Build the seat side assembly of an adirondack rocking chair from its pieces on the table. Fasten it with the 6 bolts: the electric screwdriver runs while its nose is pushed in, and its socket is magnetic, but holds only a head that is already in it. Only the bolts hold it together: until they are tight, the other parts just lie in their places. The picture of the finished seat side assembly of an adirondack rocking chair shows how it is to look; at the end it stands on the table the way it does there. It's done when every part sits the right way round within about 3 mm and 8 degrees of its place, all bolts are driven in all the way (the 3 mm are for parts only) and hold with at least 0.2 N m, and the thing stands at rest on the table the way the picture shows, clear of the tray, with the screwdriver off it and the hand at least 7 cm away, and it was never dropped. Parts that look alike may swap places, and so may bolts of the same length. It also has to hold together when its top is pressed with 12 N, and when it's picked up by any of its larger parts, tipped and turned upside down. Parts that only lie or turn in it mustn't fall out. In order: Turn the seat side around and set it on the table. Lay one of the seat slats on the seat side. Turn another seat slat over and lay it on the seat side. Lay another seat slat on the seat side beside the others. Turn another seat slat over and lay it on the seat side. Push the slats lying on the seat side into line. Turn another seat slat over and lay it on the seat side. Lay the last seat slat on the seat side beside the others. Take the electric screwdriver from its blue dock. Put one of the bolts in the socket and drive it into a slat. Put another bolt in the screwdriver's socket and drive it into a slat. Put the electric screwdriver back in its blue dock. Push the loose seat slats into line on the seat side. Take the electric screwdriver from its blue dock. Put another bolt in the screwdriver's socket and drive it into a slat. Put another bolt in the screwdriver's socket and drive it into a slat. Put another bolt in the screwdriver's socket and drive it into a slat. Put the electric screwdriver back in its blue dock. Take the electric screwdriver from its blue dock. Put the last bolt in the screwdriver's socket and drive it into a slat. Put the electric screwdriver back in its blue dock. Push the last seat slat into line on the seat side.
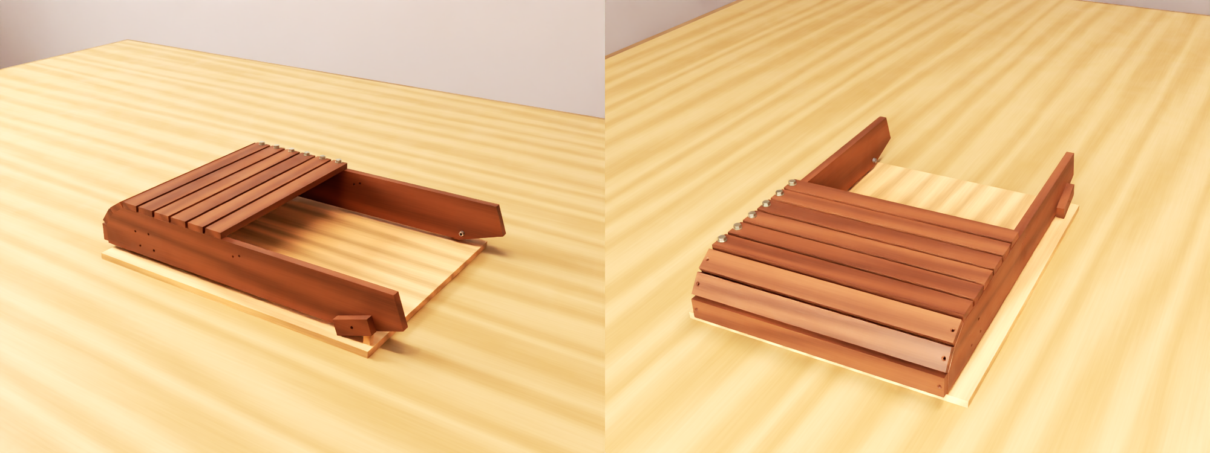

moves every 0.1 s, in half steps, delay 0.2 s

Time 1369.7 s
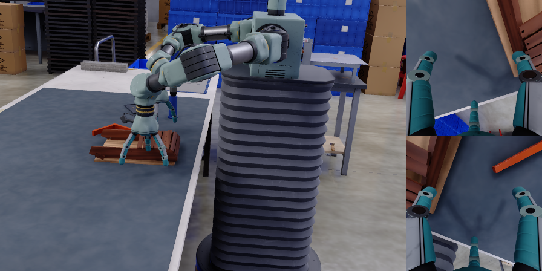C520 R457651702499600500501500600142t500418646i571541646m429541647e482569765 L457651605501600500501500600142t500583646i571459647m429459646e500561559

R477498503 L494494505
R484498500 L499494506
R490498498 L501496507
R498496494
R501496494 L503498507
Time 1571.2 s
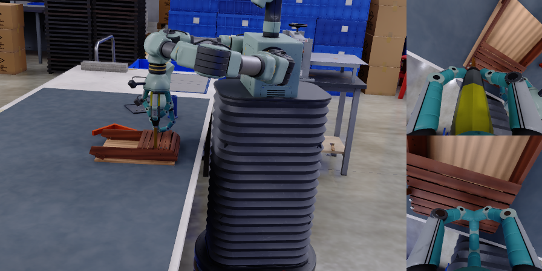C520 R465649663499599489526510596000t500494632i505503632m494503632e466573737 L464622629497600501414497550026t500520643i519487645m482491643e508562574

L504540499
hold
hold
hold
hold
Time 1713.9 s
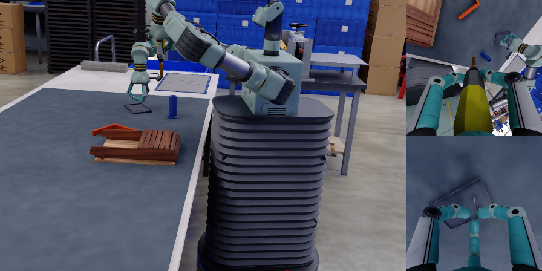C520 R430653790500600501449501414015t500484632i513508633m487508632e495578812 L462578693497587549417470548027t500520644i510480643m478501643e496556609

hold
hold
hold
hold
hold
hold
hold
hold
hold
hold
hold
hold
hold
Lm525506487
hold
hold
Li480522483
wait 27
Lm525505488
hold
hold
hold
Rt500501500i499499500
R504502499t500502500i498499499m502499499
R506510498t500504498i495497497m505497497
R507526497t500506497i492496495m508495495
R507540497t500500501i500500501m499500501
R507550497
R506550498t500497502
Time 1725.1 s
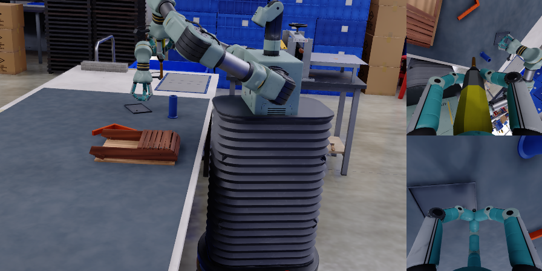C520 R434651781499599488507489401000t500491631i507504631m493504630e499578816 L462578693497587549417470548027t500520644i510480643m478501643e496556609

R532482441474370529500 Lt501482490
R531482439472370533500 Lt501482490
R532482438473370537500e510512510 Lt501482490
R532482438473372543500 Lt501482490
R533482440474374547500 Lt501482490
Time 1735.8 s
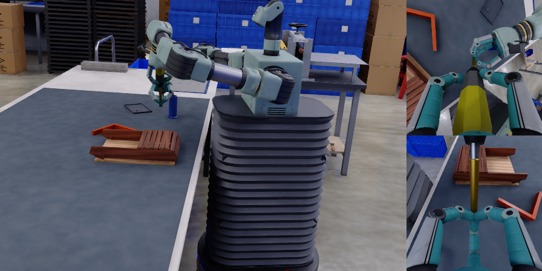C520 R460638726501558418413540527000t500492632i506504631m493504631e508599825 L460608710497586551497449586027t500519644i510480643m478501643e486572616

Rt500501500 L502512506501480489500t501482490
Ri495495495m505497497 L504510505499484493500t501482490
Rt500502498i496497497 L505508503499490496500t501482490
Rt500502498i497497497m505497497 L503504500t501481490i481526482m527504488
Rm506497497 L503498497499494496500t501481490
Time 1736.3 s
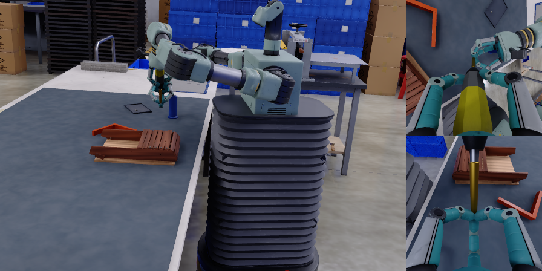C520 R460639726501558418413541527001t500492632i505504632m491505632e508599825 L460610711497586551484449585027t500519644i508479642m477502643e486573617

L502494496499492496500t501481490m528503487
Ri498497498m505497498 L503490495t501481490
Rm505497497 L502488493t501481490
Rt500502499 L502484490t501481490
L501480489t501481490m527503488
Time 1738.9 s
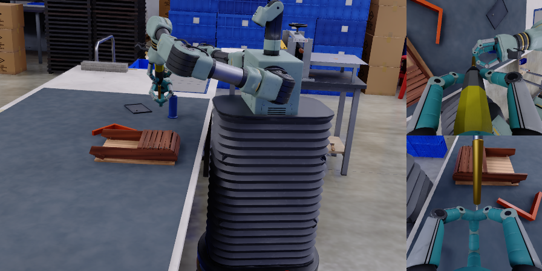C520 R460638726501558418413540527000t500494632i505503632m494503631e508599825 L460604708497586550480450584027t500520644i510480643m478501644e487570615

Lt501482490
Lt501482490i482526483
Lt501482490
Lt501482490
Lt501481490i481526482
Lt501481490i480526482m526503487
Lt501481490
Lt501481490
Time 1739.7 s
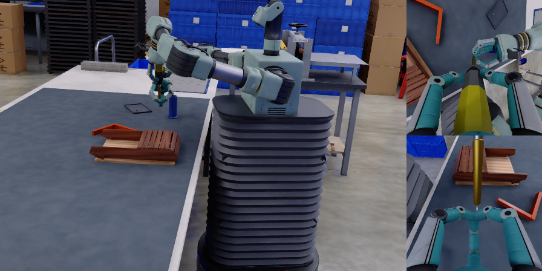C520 R460638726501558418413540527000t500494632i505503632m494503631e508599825 L460604708497586550480450584026t500520644i511481643m478501644e487570615

Lm526504487
Lt501481490
Lt501481490i480525482
Lt501481490
Lt501481490
Lt501481490
Lt501481490
Lt501481490
Lt501481490
L503494497t501481490
L504490492t501481490
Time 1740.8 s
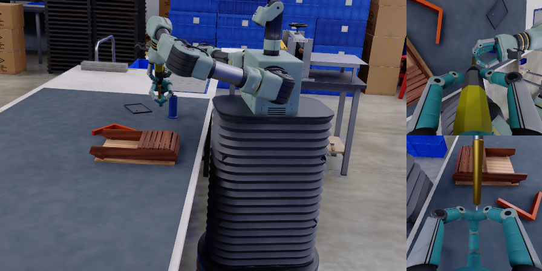C520 R460638726501558418413540527000t500494632i505503632m494503631e508599825 L460604708497586550480450584026t500520644i511481643m479501644e487570615

R502496496 L503486485499498498500t501481490
R501496486503504495500 L504480466495494497500t501481490
R500496472510510490500 L504478445492488493500t501481490
R500496449520518476500 L502478416486478489500t501481490
R498494424529528466500 L498480393482472484500t501481490
R495494401537540457500 L496486377478466482500t501481490
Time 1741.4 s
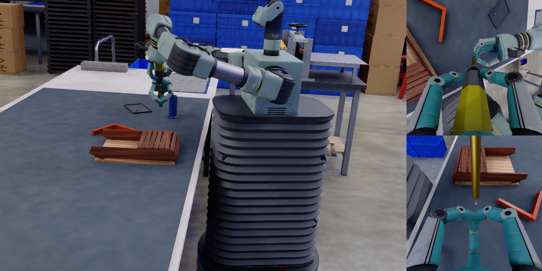C520 R460638724501559420415543530000t500494632i505503632m494503631e505598823 L460602703497588548476453585026t500520644i511481643m479501644e490567611

R492496385545550453500 L494494371476464483500t501481490
R491496371551558451500 L495498367475462485500t501481490m525504488
R490496364553566452500e388400323 L496498364473460486500t501481490
R491494358554572456500 L496496362473458486500t501481490
R494492356554578459500 L495496360471458487500t501481490i480524482
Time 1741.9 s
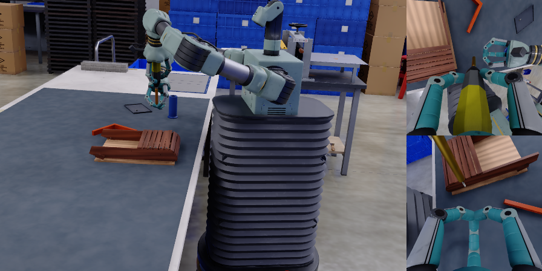C520 R458638704501579438443551564000t500494632i505503632m494503631e485584800 L458601679498594534452469582026t500520644i511481643m479501644e497561600

R494494356555580466500 L495494360471456487500t501481490
R494498359554582472500 L494496363471456490500t501481490
R494510371549574478500 L494500366471458493500t501481490
R495522389541566484500 L494506371472460494500t501481490
R496536419529548492500 L495520389476466496500t501481490
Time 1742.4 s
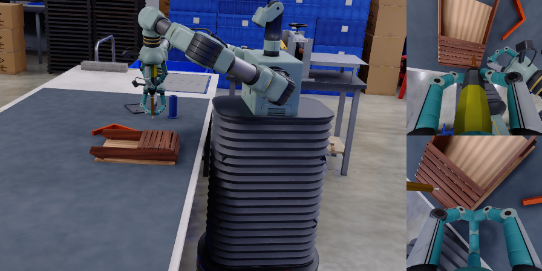C520 R456638677500596471497529596000t500494632i505503632m494503631e473568756 L457601651499599516428489568026t500520644i511481643m479501644e506556591

R497544446520534496500 L496534416480472498500t501481490
R499544473 L497546446486480499500t501481490
R500534490 L499554473t501481490
R500522500501502502500 L501550489t501481490
L502540496497498500500t501481490
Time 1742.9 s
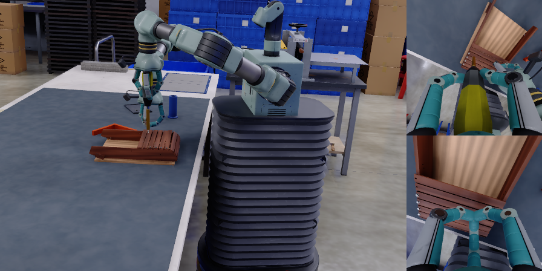C520 R455646663500599489526510596000t500494632i505503632m494503631e473570735 L456607631500600502415499552026t500520644i511481643m479501644e510557586

L504524499t501481490i479524482
L503510500t501481490
Lt501481490
Lt501481490
Lt501481490
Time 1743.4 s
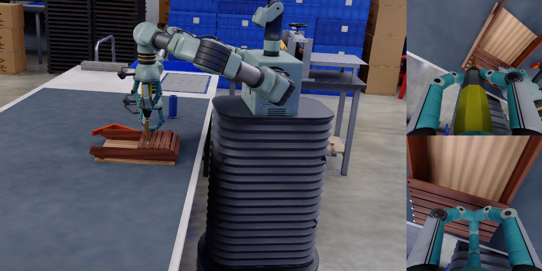C520 R455648663500599489526510596000t500494632i505503632m494503631e473571735 L456615630500600500414500551026t500520644i511480643m479501644e509561584

Lt501481490m524504488
Lt501482490
Lt501481490
Lt501481490
Lt501481490
Lt501481490
Lt501481490
Lt501481490
Lt501481490
Lt501481490
Lt501481490
Lt501481490
Lt501481490
Lt501481490
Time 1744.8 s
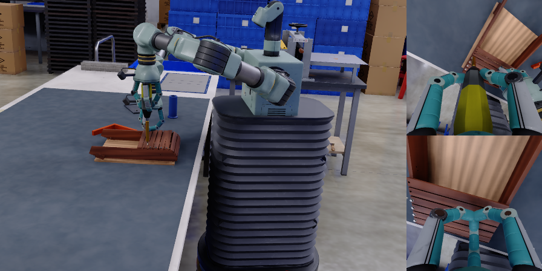C520 R455648663500599489526510596000t500494632i505503632m494503631e473571735 L456615630500600500414500551026t500520644i510480643m478501644e509561584

Lt501481490
Lt501481490
Lt501481490
Lt501481490
Lt501481490
Lt502481490m524505488
Lt502481490
Lt502481490
Lt502481490
Lt502481490
Lt502481490
Lt502481490
Lt502481490
Lt502481490
Lt502481490
Lt502481490
Lt502481490
Lt502481490
Lt502481490
Lt502481490
Lt502481490
Lt502481490
Lt502481490
Lt502481491
Lt502481491m523504489
Lt502481490i479523482
Lt502481490
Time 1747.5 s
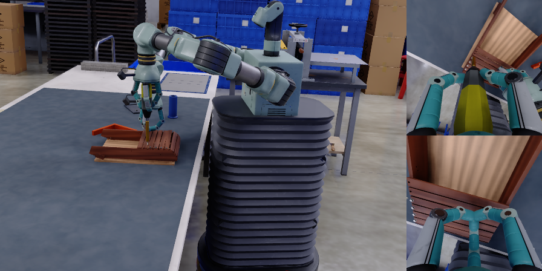C520 R455648663500599489526510596000t500494632i505503632m494503631e473571735 L456615630500600500414500551027t500520644i510481643m478501643e509561584

Lt502482491i480523483m522503490
Lt502482490
Lt502482491
Lt502483491i481522484m521503491
Lt502483491
Lt502483491
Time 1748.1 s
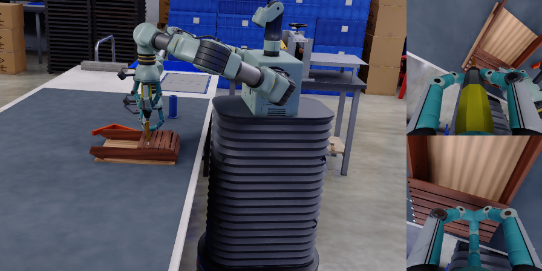C520 R455648663500599489526510596000t500494632i505503632m494503631e473571735 L456615630500600500414500551027t500520645i510481643m478501644e509561584

Lt502483491
Lt502483491
Lt502483491
Lt502483491
Lt502483491
Lt502483491
Lt502483491
Lt502483491
Lt502483491
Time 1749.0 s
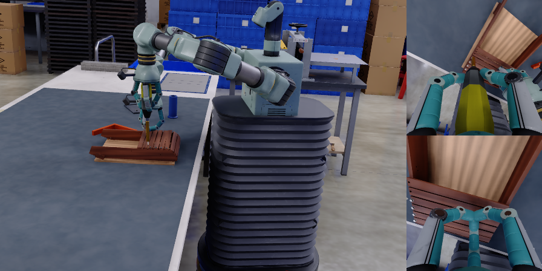C520 R455648663500599489526510596000t500494632i505503632m494503631e473571735 L456615630500600500414500551027t500520645i510481643m478501644e509561584

Lt502483491
Lt502483491
Lt502483491
Lt502483491
Lt502483491
Lt502483491m520503491
Lt502483491
Lt502483491
Lt502483491
Lt502483491
Lt502483491
Lt502483491
Lt502483491
Lt502483491
Lt502483491
Lt502483491
Lt502483491
Lt502483491
Lt502483491
Lt502483491
Lt502483491
Lt502483491
Lt502483491
Lt502482491
Lt502482491
Lt502483491
Lt502483491
Lt502483491
Lt502483491
Lt502482491
Lt502482491
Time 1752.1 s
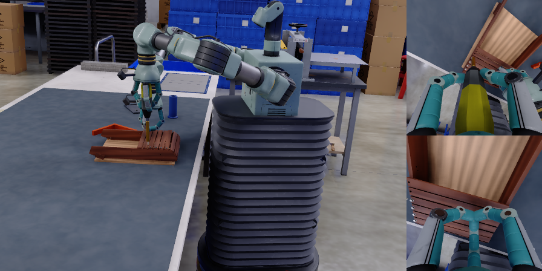C520 R455648663500599489526510596000t500494632i505503632m494503631e473571735 L456615630500600500414500551027t500520645i510481643m478501644e509561584

Lt502482491
Lt502483491
Lt502483490
Lt502483490
Lt502483491
Lt502482490i480522483m521504490
Lt502481490i478523482m523504489
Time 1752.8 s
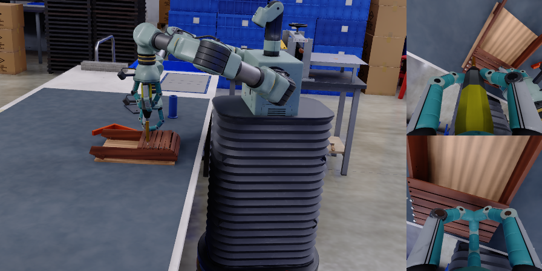C520 R455648663500599489526510596000t500494632i505503632m494503631e473571735 L456615630500600500414500551027t500520644i510481643m478501644e509561584

Lt502480490
Lt502481490
Lt502481490
Lt502481490i480524482
Lt502481490
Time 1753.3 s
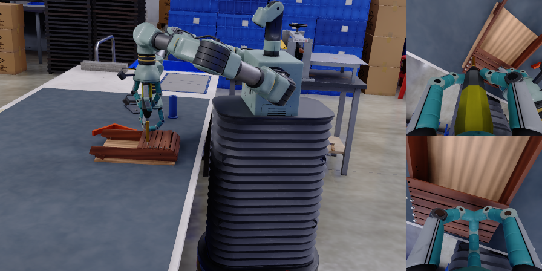C520 R455648663500599489526510596000t500494632i505503632m494503631e473571735 L456615630500600500414500551027t500520644i509480643m478502644e509561584

Lt502481490
Lt502481490
Lt502481490
Lt502481490i480525482m523503489
Lt502481490
Lt502481490
Lt502481490
Lt502481490
Lt502481490
Lt502481490m523502490
Lt502481490i481525482
Lt502481490
Lt502481490
Lt502481490
Lt502481490
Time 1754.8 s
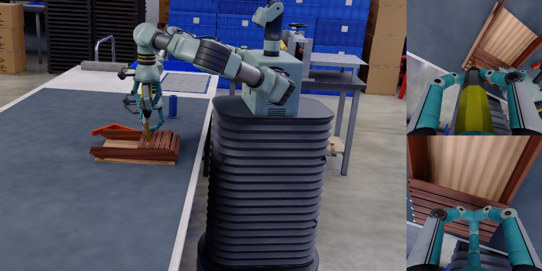C520 R455648663500599489526510596000t500494632i505503632m494503631e473571735 L456615630500600500414500551027t500520644i509480643m478502644e509561584

Lt502481490i481526482
Lt502481490
Lt502481490
Lt502481490
Lt502481490
Lt502481490m524502489
Lt502481490
Lt502481489
Lt502481489
Lt502481490
Lt502481490
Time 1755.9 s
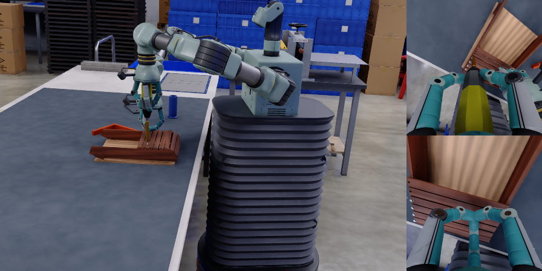C520 R455648663500599489526510596000t500494632i505503632m494503631e473571735 L456615630500600500414500551027t500520644i509480643m478502644e509561584

Lt502480490
Lt502480490
Lt502481489
Lt502480489
Lt502480489m524501489
Lt502481490i481526483
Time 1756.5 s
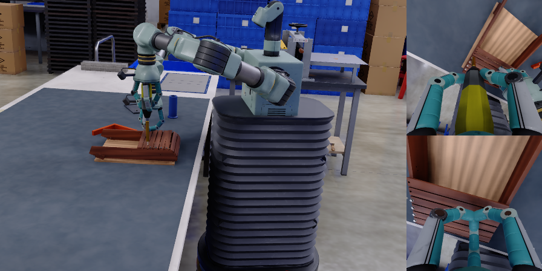C520 R455648663500599489526510596000t500494632i505503632m494503631e473571735 L456615630500600500414500551027t500520644i510481643m478502644e509561584

Lt502481490
Lt502480490
Lt502480490
Lt502481490i481525483
Lt502481490i482525484m523502490
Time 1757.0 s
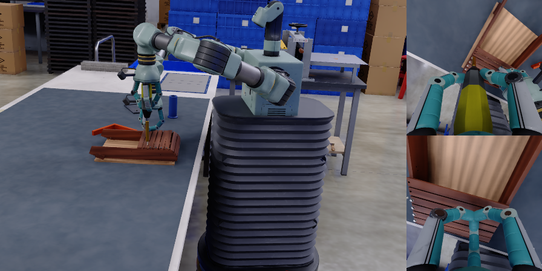C520 R455648663500599489526510596000t500494632i505503632m494503631e473571735 L456615630500600500414500551027t500520644i510481643m478501644e509561584

Lt502481490
Lt502481490i482525483
Lt502481490m522501490
Lt502481490i482524483
Lt502481490
Lt502481490i481524483m522502490
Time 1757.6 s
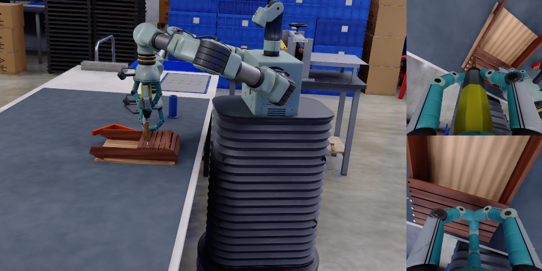C520 R455648663500599489526510596000t500494632i505503632m494503631e473571735 L456615630500600500414500551027t500520644i511481643m478501644e509561584

Lt502481490i480525482
Lt502481490
Lt502481490
Lt502481490
Lt502481490i480524482
Lt502481490
Lt502481490
Lt502481490
Lt502481490
Lt502481490
Lt502481490
Lt502481490
Lt502481490
Lt502481490
Lt502481490
Lt502481490
Lt502481490
Lt502481490
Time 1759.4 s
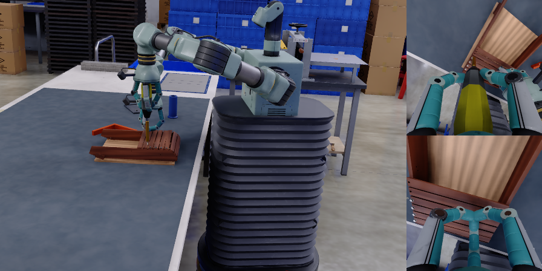C520 R455648663500599489526510596000t500494632i505503632m494503631e473571735 L456615630500600500414500551027t500520644i511481643m478501644e509561584

Lt502481490
Lt502481490
Lt502481490
Lt502481490
Lt502481490
Lt502481490m521503490
Lt502481490
Lt502481490i479524482
Lt502481490
Lt502481490
Lt502481490
Lt502481490
Lt502481490
Lt502481490
Lt502481490
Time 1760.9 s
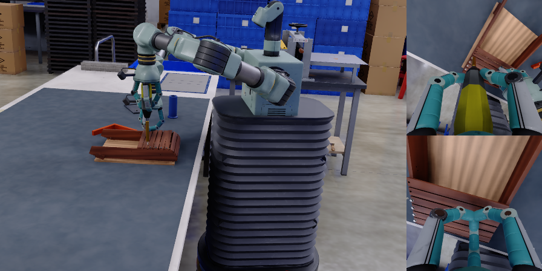C520 R455648663500599489526510596000t500494632i505503632m494503631e473571735 L456615630500600500414500551027t500520644i510481643m478501644e509561584

Lt502481490
Lt502481490
Lt502481490
Lt502481490
Lt502481490
Lt502481490
Lt502481490
Lt502481490
Lt502481490
Lt502481490
Lt502481490
Lt502481490
Lt502481490
Lt502481490
Lt502481490
Lt502481490
Lt502481490
Lt502481490
Lt502481490
Lt502481490
Lt502481490
Lt502481490
Lt502481490
Lt502481490
Lt502481490i479523481
Lt502481490
Lt502481490
Lt502481490i479524481
Lt502481490
Lt502481490
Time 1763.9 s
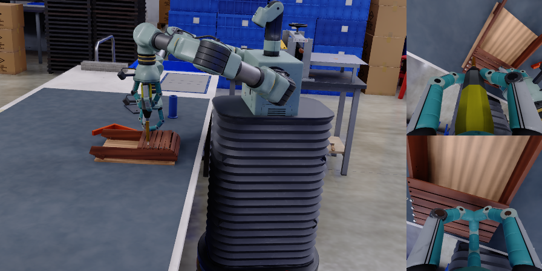C520 R455648663500599489526510596000t500494632i505503632m494503631e473571735 L456615630500600500414500551027t500520644i510481643m478502643e509561584

Lt502481490
Lt502481490
Lt502481490
Lt502481490
Lt502481490
Lt502481490
Lt502481490
Lt502481490
Lt502481490
Lt502481490
Lt502481490i480525482
Lt502481490
Lt502481490
Lt502481490
Lt502481490m522502491
Lt502481490
Lt502481490
Lt502481490
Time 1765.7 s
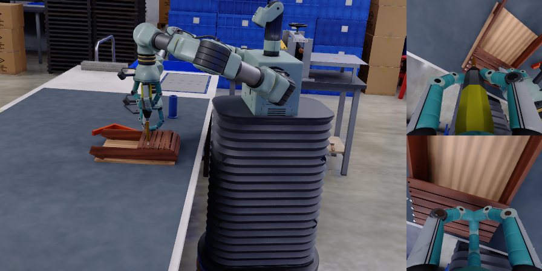C520 R455648663500599489526510596000t500494632i505503632m494503631e473571735 L456615630500600500414500551027t500520644i510481643m478502644e509561584

Lt502481490
Lt502481490
Lt502481490i481524483
Lt502481490
Lt502481490m522501490
Lt502481490i480525482
Lt502481490
Lt502481490
Lt502481490
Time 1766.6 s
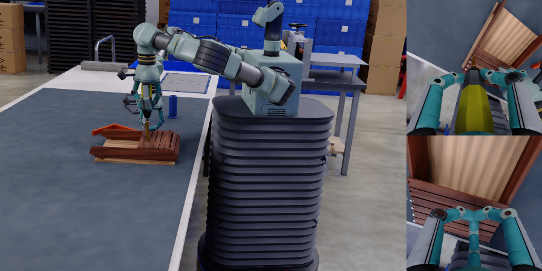C520 R455648663500599489526510596000t500494632i505503632m494503631e473571735 L456615630500600500414500551027t500520644i510481643m478502644e509561584

Lt502481490
Lt502481490
Lt502481490
Lt502481490
Lt502481490
Lt502481490
Lt502481490
Lt502481490
Lt502481490
L498496501t502481490
L494500502t502481490
L490502500t502481490
L490504500t502481490
L492504499t502481490
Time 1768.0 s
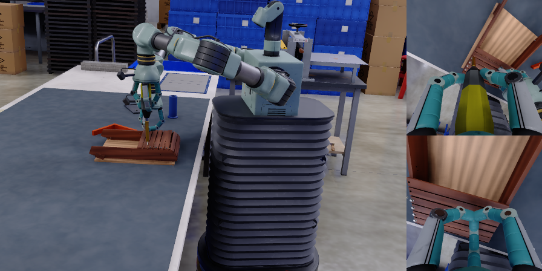C520 R455648663500599489526510596000t500494632i505503632m494503631e473571735 L455615630500600500414500551027t500520644i510481643m478502644e509561585

L494502499t502481490i481525483
L497502500t502481490
L498500501t502481490
L500500503t502481490
L501500504t502481490
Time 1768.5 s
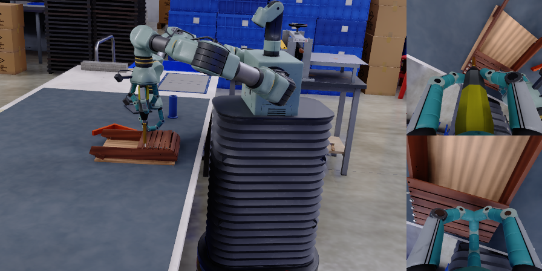C520 R455648663500599489526510596000t500494632i505503632m494503631e473571735 L453617629500600500414500551027t500520644i510481643m478502644e508562585

Lt502481490
L501498502t502481490
L501500502t502481490
Lt502481490
L503494503t502481490
Lt502481490
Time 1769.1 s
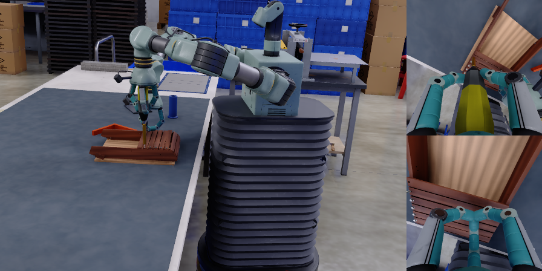C520 R455648663500599489526510596000t500494632i505503632m494503631e473571735 L453617629500600500414500551027t500520644i510481643m478502643e508562585

Lt502481490
Lt502480490
Lt502480490
Lt502481490
L503496500t502481490m522501491
Lt502481490
Lt502481490
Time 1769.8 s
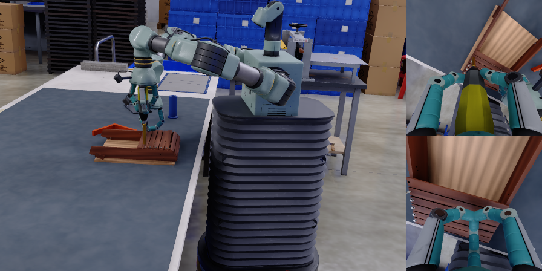C520 R455648663500599489526510596000t500494632i505503632m494503631e473571735 L453617629500600500414500551027t500520644i510481643m478502643e508562585

Lt502481490
Lt502481490
Lt502481490
Lt502481490i482525483
Lt502481490
Lt502481490
Lt502481490i482525484
Lt502481490
